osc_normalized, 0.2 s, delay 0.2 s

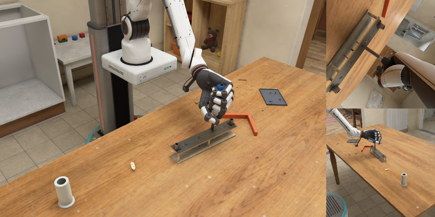R 722 -223 163, 48 -86 -19, 84 51 -21, 0, tips 49 91 145, 29 59 91, 8 55 93, -14 51 86, -32 48 81. Base. Camera 1178 -887 717, -60 58 -55, 69 72 1

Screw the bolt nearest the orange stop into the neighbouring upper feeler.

[0.000, 0.000, 0.000, 0.000, 0.000, 0.000, 1.00, 0.000, 0.000, 0.000, 0.000, 0.000, 0.000, 0.000, 0.000, 0.000, 0.000, 0.000, 0.000, 0.000, 0.000, 0.000, 0.000, 0.000, 0.000]
